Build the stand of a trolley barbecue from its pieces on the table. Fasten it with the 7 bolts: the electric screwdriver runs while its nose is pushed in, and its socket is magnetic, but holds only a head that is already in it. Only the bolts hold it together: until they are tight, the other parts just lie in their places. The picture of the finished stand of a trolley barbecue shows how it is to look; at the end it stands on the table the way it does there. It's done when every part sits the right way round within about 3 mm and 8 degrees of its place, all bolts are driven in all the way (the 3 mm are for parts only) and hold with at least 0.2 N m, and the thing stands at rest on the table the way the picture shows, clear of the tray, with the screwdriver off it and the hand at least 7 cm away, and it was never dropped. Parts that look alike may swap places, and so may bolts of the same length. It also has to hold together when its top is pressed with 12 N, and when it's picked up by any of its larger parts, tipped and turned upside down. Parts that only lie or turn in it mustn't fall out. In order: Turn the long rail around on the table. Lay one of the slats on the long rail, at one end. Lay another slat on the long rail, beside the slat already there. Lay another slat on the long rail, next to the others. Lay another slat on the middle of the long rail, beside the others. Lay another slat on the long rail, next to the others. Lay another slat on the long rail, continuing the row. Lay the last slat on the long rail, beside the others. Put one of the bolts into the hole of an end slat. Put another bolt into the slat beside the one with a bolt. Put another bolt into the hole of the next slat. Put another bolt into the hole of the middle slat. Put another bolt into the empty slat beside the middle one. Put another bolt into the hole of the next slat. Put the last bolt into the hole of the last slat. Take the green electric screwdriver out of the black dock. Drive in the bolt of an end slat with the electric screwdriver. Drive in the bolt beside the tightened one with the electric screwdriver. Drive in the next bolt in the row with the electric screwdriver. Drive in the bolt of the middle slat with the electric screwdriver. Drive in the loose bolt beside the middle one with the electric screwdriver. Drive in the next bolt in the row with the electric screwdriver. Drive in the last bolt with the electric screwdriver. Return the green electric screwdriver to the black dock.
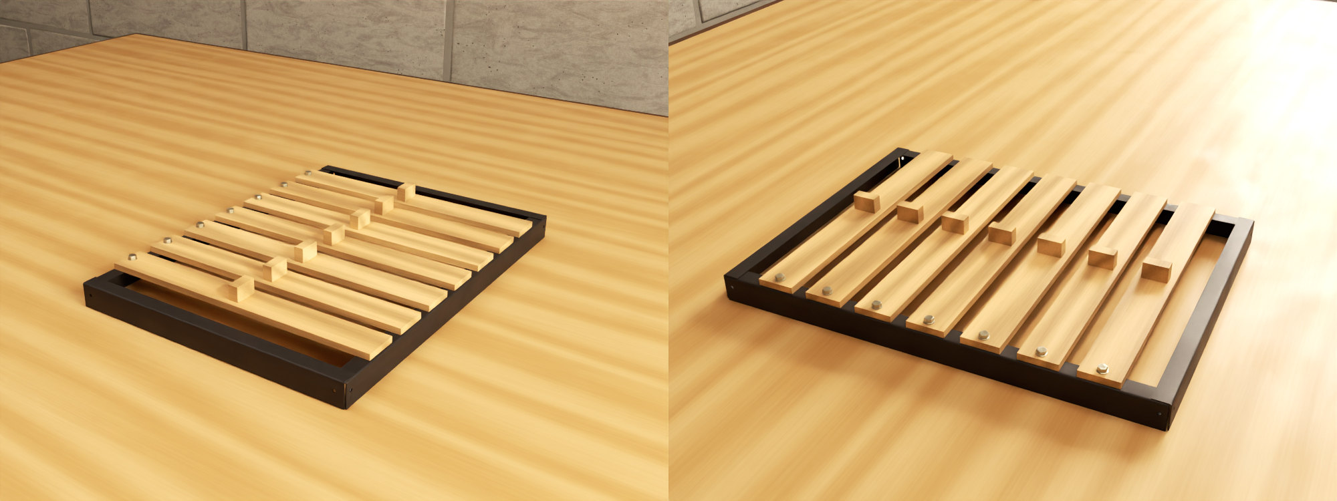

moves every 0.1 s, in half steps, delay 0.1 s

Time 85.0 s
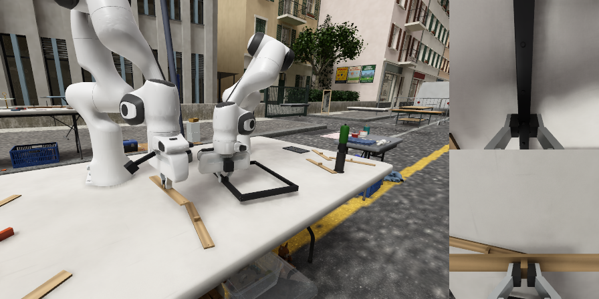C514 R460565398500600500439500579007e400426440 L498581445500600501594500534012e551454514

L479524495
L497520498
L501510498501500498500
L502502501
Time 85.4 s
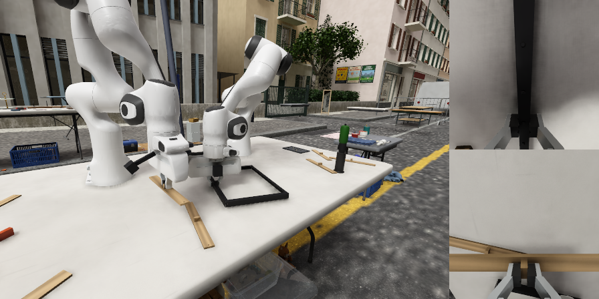C514 R460565398500600500439500579007e400426440 L493584443500600500596500529012e549457511

L502504501
L502504501
L500504500
L502502501500500497500
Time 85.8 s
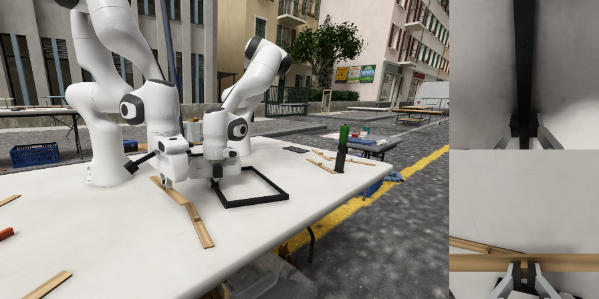C514 R460565398500600500439500579007e400426440 L493585444500600500596500529012e549458510

hold
hold
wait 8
L500500500501500498533
L500502500500500500500
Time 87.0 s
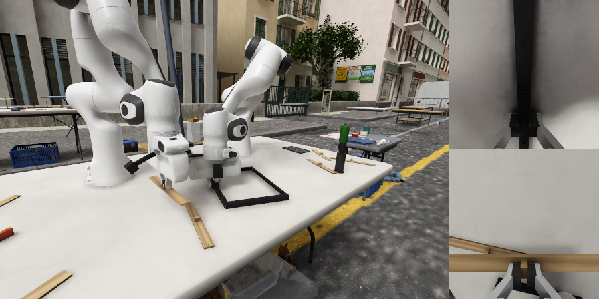C514 R460565398500600500439500579007e400426440 L493585444500600500596500529011e549458510

hold
hold
hold
hold
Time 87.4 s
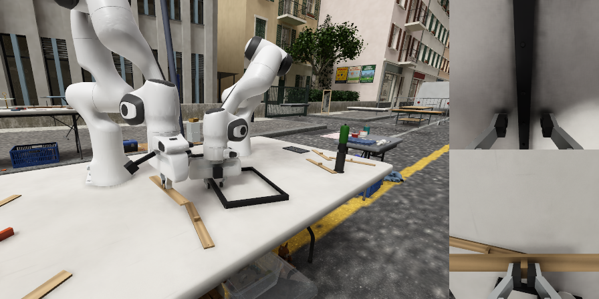C514 R460565398500600500439500579007e400426440 L493586444500600500596500529044e549458510

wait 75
L501498498500500500486
L501482498
L503462500
L510434507500498500500
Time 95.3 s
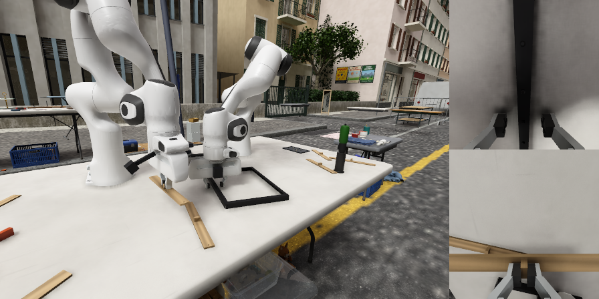C514 R460565398500600500439500579007e400426440 L494583444500600500596500529031e549455512

L518416516500496500500
R500500500500498500500 L542430534500490500500
R502498501 L567462554503484500500
R509496514500494500500 L586482566503480500500
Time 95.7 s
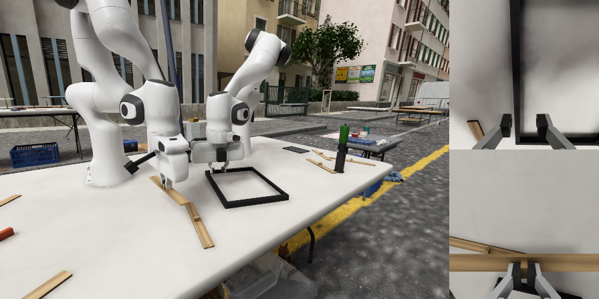C514 R460565398500600500438500579007e400426440 L500569449501600499594500534030e551443525

R519492531500488500500 L591486569502480501500
R534492555500478500500 L589490571502480501500
R546492569500470500500 L587496571502480501500e500464567
R552494581500464500500 L587496571503480500500
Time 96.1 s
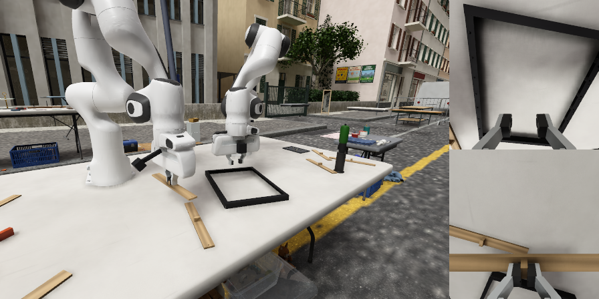C514 R465564406500600500430500571007e402425445 L518566463500600499588500547030e551433540

R554494585500462500500 L591494572503478500500
R555496590500462500500e510502500 L591492572501480498500
R554500592500464500500 L588494573500480500500
R550502584501466498500 L579498568503482500500
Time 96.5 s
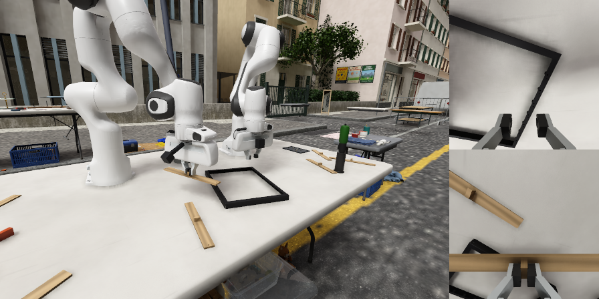C514 R477563424499600499413500549007e405426446 L537565478500600499580500559030e545427553

R546504576503468500500 L571502562503482500500e493490540
R548504573503470500500 L567504557501482498500e525498543
R551504580500468500500 L573502559500480500500
R554502585500464500500 L581502565500480500500
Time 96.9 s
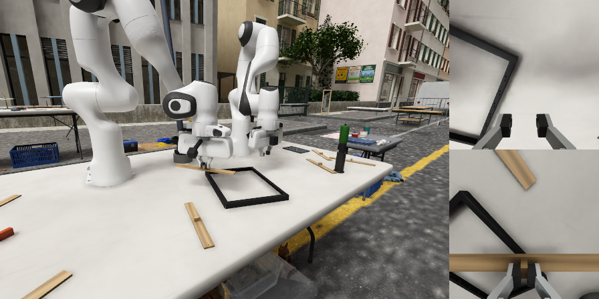C514 R487563440499600500404499528007e410429440 L552566490500600500572500569030e548426563

R555504588500462500500 L588504570500480500500
R556506589501462498500 L590504574503480500500e516502552
R558510590501464498500 L589504575503478500500
R559512588501464498500 L587504577501478498500e502502544
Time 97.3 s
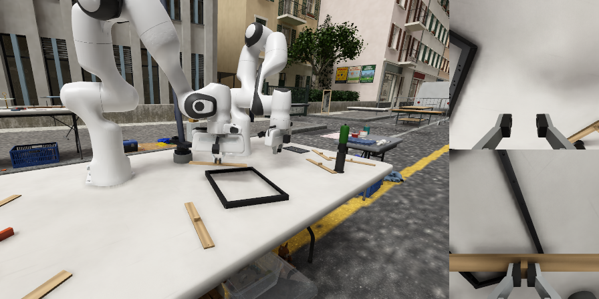C514 R499565459499600499400499500007e420435435 L570566505500600500561500579030e553426575

R558514590501464498500 L590504577500480500500e501502536
R549522581501466498500 L593502576500480500500
R533540559501476498500 L593502573500478500500
R515550533500488497500 L591504572501478498500
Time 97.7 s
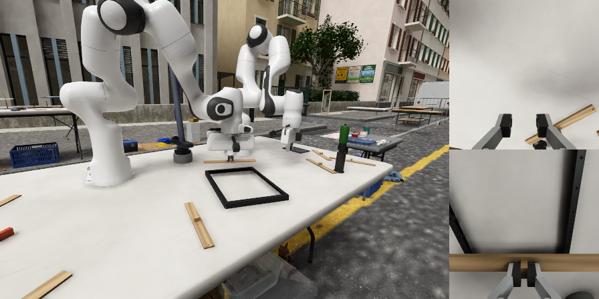C514 R510569476499600500403499475007e434444434 L589567521500600500549500587030e554427583

R504546515500496497500 L589506571503480500500
R499532504 L589508571503480500500
R498516499500500500500 L587510571501478498500
L587510571501478498500
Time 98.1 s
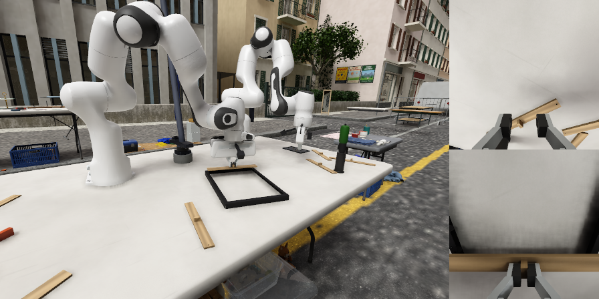C514 R511577479500600499404499472007e439448434 L607568536499600500535500594030e558430589

L586512569501480498500
L587512567501480498500
L589514568501480498500
L592512568501480498500
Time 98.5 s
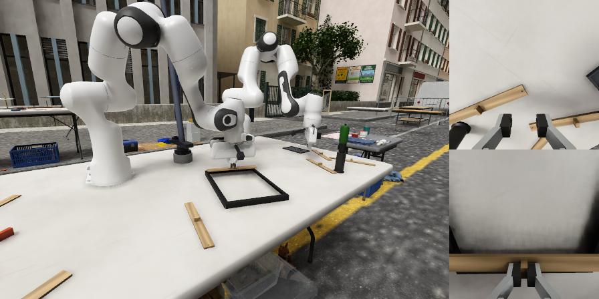C514 R511577479499600499404499472007e439448434 L625571550500600500521500598030e565435597

L590514567500480500500
L586514561500480500500
L578514560501480498500
L564512552501484498500
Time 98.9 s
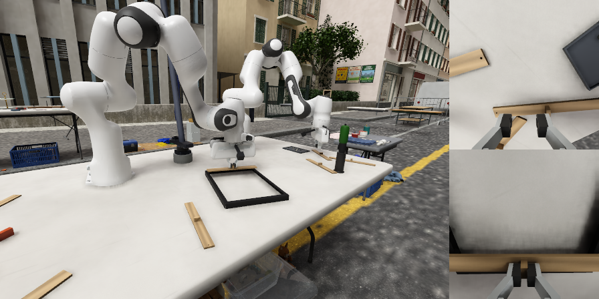C514 R511577479499600499404499472007e439448434 L644574564499600500507500600030e572443605

L546506539501488498500
L529502521
L514498508501498498500
hold
